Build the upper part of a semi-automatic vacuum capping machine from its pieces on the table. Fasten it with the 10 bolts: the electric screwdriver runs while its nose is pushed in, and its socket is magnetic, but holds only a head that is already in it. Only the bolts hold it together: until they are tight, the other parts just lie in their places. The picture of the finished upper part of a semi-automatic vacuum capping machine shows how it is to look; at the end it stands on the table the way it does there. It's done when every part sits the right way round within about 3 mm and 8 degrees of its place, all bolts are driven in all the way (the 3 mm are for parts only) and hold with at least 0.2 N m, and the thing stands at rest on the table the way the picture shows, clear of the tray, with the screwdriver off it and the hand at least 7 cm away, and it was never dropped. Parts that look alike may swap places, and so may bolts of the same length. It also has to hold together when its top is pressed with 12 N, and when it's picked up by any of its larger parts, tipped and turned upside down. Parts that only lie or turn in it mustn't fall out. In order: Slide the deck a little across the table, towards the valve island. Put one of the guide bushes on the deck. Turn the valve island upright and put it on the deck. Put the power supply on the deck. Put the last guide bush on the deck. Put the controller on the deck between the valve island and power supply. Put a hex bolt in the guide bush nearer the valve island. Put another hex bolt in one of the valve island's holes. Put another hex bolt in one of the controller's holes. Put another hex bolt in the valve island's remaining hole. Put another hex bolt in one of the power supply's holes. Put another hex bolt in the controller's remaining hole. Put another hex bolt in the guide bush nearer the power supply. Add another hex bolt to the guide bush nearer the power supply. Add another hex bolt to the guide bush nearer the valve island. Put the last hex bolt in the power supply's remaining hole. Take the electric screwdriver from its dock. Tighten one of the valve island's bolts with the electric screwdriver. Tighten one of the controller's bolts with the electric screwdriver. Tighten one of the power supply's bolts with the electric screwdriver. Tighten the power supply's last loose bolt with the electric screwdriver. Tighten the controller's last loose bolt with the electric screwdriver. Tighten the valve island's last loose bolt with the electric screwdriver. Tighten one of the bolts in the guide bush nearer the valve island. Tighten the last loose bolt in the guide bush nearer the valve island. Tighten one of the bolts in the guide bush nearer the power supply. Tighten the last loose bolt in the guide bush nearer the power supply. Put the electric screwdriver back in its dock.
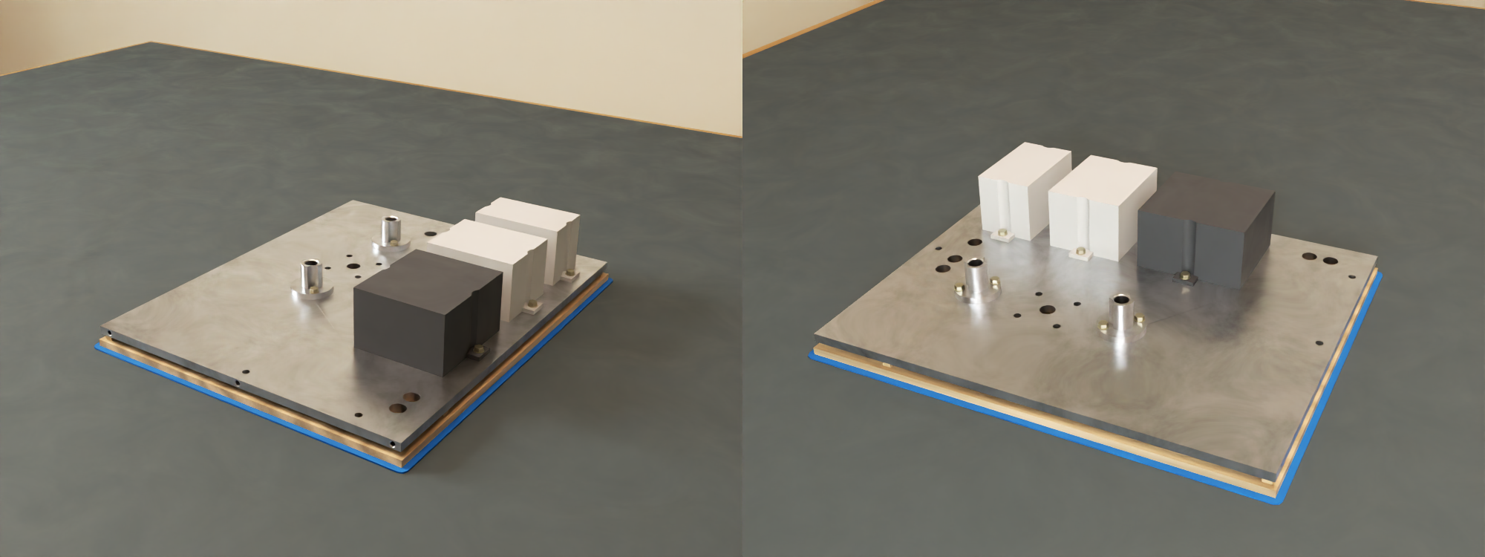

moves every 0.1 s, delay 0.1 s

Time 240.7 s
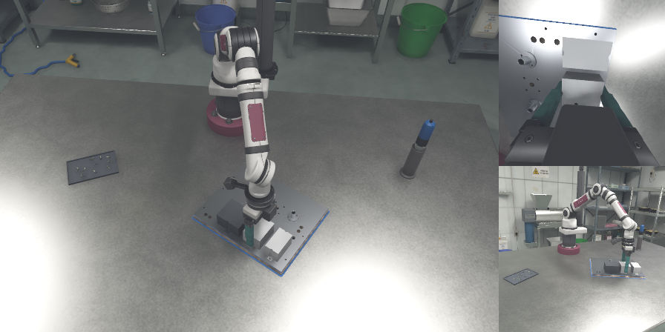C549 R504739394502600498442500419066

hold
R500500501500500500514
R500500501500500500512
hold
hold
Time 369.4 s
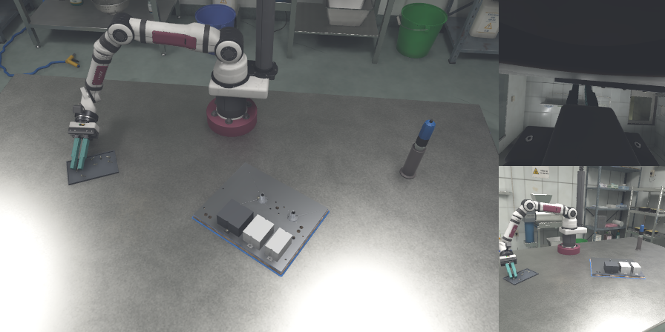C549 R368742452495538408600501495011

hold
R500503500
R500500500
hold
hold
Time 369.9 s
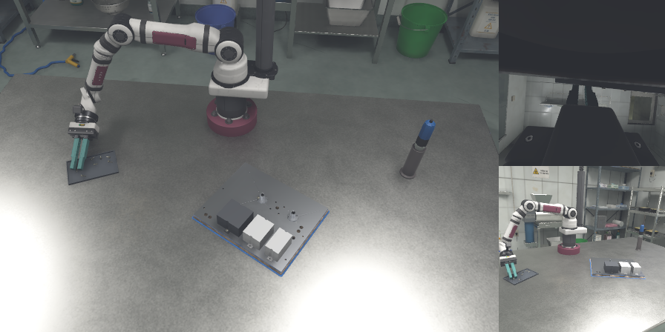C549 R368742452495538408600501495011

hold
hold
hold
R500500500500500500489
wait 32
R500498500
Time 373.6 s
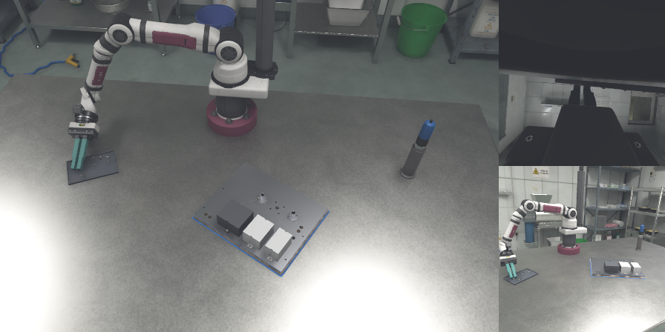C549 R368742452495538408600501495006

R500494500
R501489498501499500500
R504484495502497500500
R511484489503493500500
R520486483505489500500
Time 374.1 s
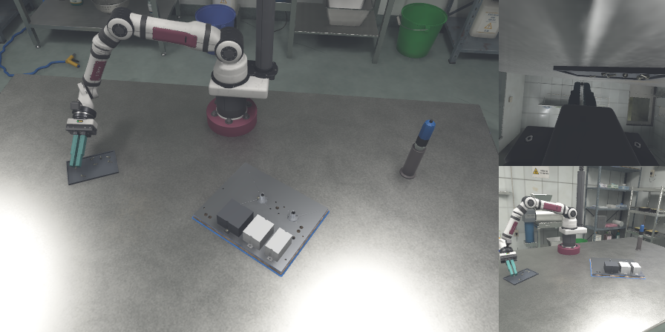C549 R370736449499541409600501500006

R529489478508485501500
R537492474510481502500
R542496473510478502500
R545498475511477503500
R547498478511477504500
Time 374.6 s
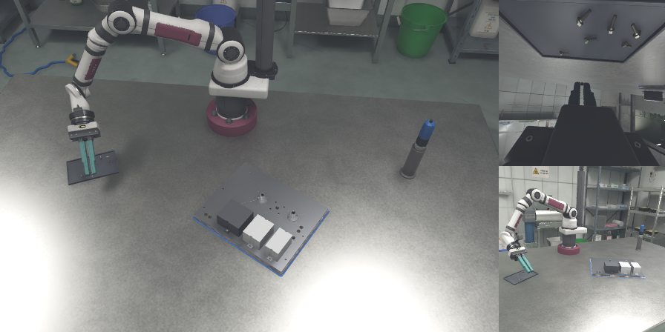C549 R391733437526558423594503534006

R549497481511477505500
R550497485510477506500
R552498488510477507500
R553498492509476507500
R552498496509476508500
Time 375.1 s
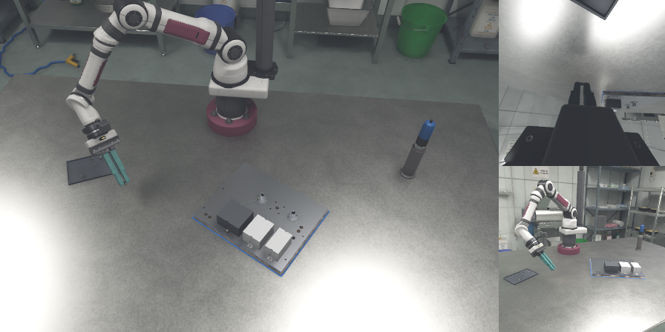C549 R418731430544575451571504570006

R551498499508475510500
R551499502507475510500
R551499504506475511500
R550498506505474512500
R548498507504472513500
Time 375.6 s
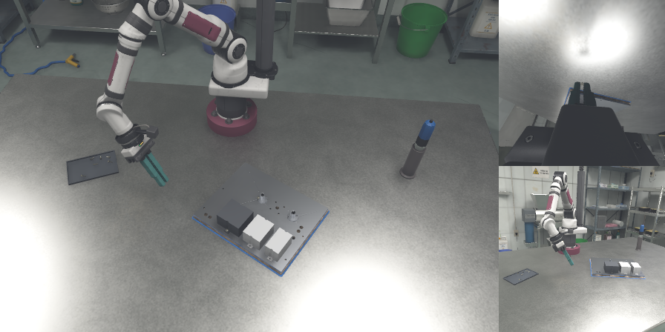C549 R446731431541589481531505595006

R547499507503471514500
R545499505501471515500
R542499503499471515500
R540500498497471515500
R540500492496471514500
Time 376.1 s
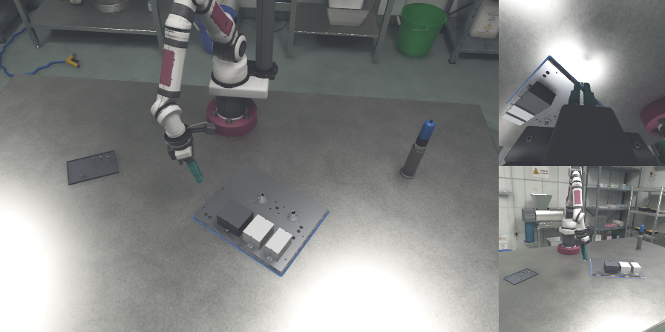C549 R469730434517599498475506597006

R540500486494470513500
R539500479492470513500
R538501475491473511500
R536502473491475509500
R530505475492479506500
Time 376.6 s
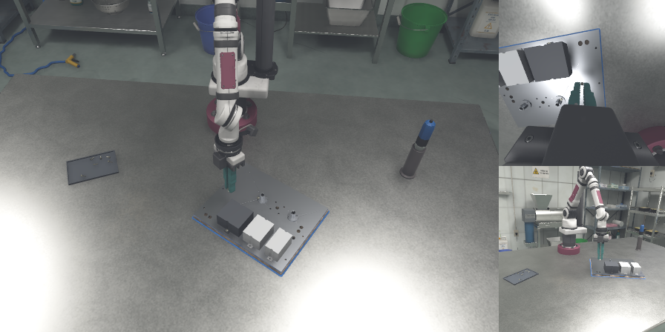C549 R489731423496599487429506570006

R522510480493485504500
R514512486495491502500
R506514491497495501500
R502513494
R500509497
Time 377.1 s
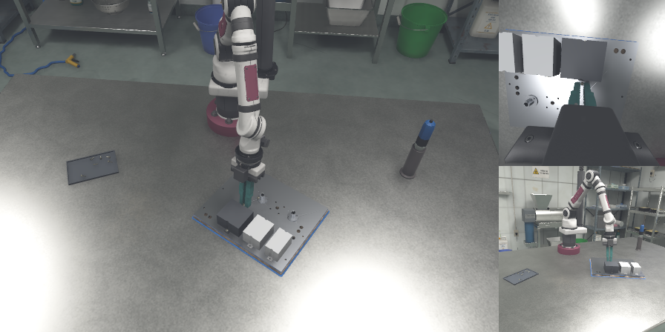C549 R496737416494598479418507557006

R500505499
R500502499
hold
hold
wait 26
R499501499
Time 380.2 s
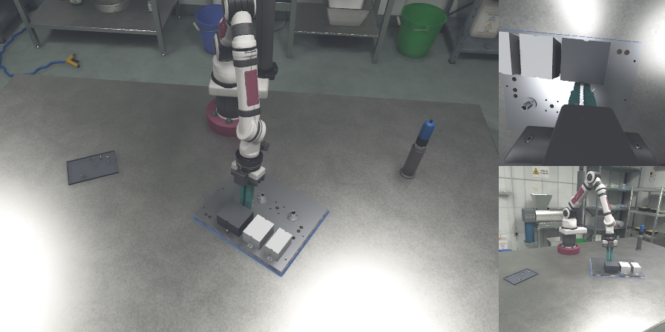C549 R496739415494598479418507557006

R498502499
R498501499
hold
hold
hold
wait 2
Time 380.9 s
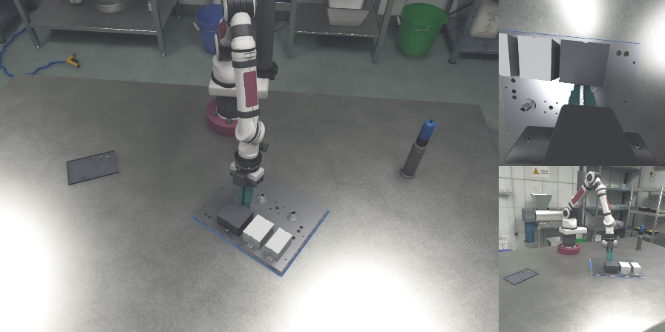C549 R495739415494598479418507557006

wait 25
R500502500498500500500
R501503500497500500500
R501502499
R500502499
R500502500
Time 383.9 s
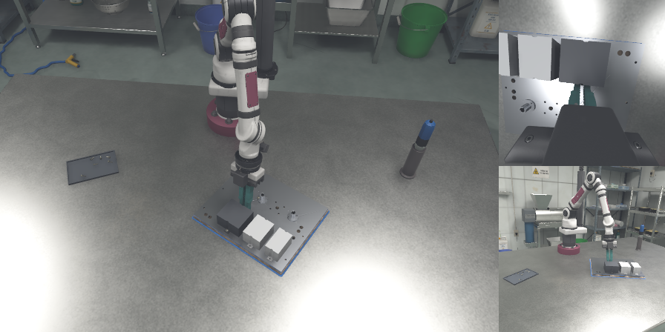C549 R496740415494597477418509557006

R500503500
hold
R500501500
R500501500
R500501500500500500514
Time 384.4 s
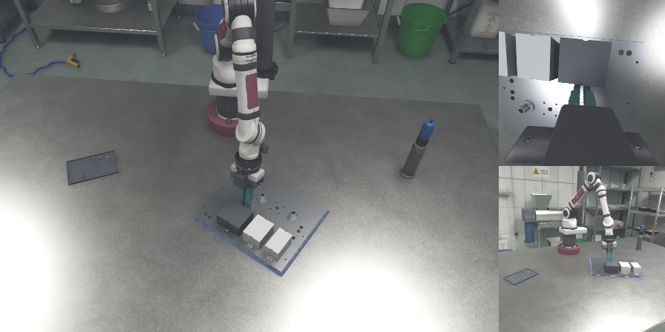C549 R496741415494597477418509557006

R500500500500500500505
hold
hold
hold
hold
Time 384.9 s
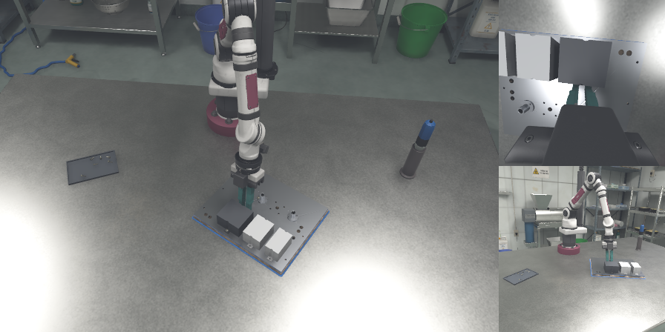C549 R496741415494597477418509557011

hold
hold
hold
hold
hold
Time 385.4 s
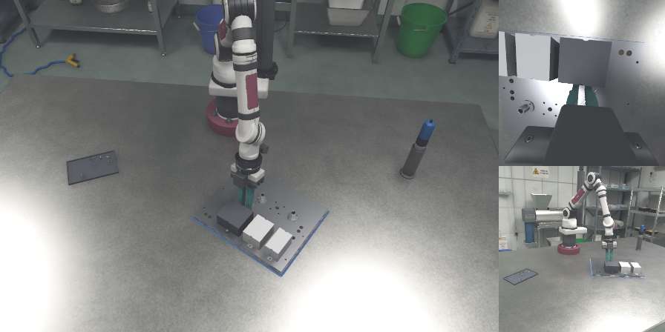C549 R496741415494597477418509557011

hold
hold
hold
hold
hold
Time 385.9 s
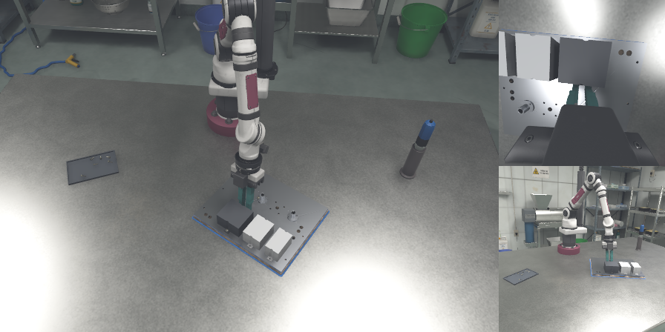C549 R496741415494597477418509557011

hold
hold
hold
hold
hold
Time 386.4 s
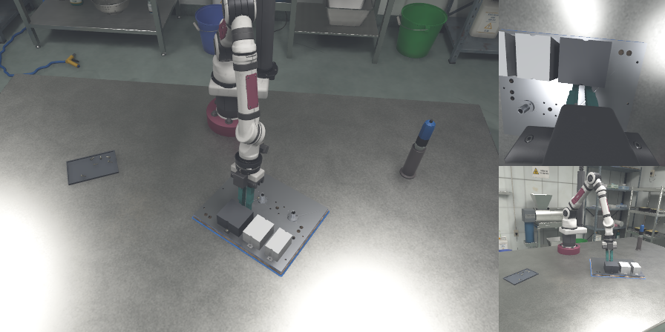C549 R496741415494597477418509557011

hold
hold
hold
hold
hold
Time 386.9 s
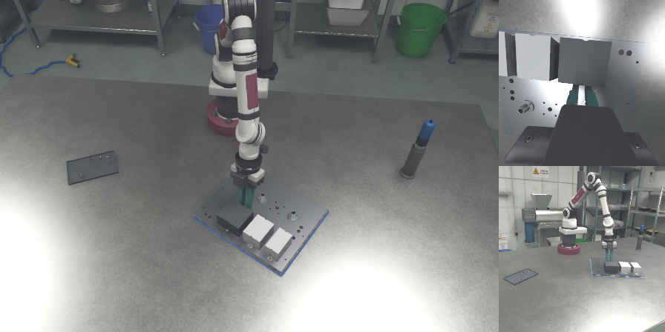C549 R496741415494597477418509557011

hold
hold
hold
hold
hold
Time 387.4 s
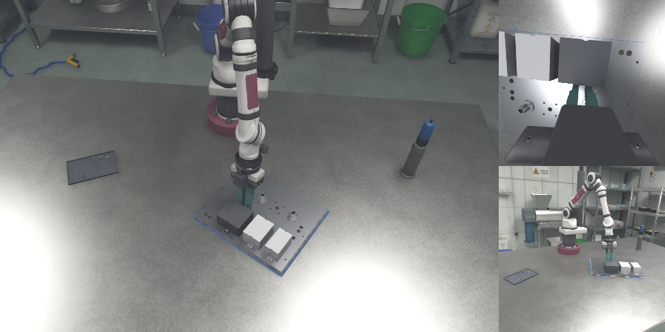C549 R496741415494597477418509557011

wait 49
R500498500
R501495501
R502490503
R503483505
R499479507501501499500
R491477509502502498500
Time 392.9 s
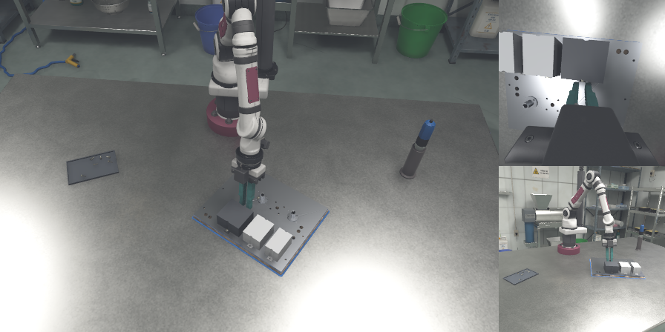C549 R496735416494597477418509557011

R480479512504504497500
R469484515506506496500
R460489517507507494500
R454492518508508494500
R452494519509508494500
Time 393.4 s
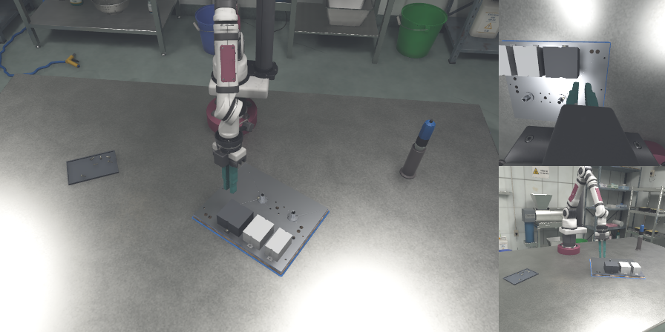C549 R481726424501599485425510565011

R452495519508508494500
R452496519508508494500
R451498519509508495500
R450500518509509495500
R451501518509509495500
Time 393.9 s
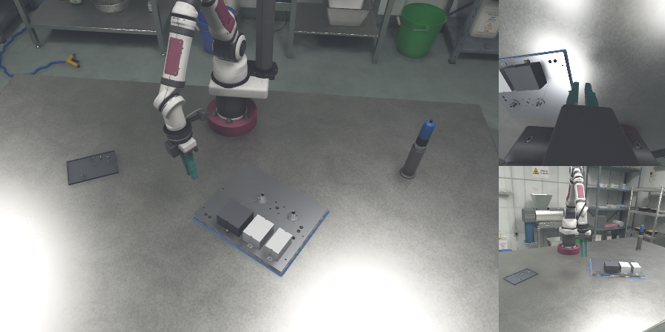C549 R455723434513599499437509577011

R452502518509508494500
R451503518509508494500
R450504518508508495500
R451505518507507496500
R452506518506505497500
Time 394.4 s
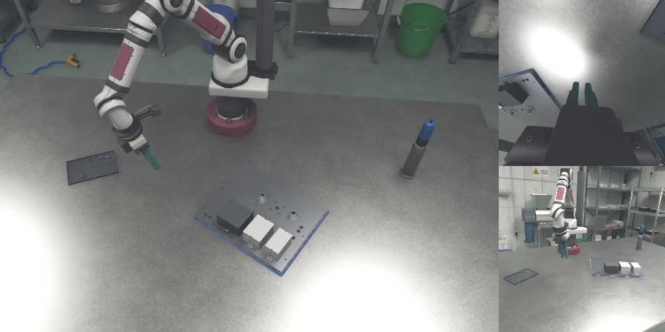C549 R428724443527596511451504587011

R452508517504504499500
R451509517503502500500
R451509516
R451510515
R451511516
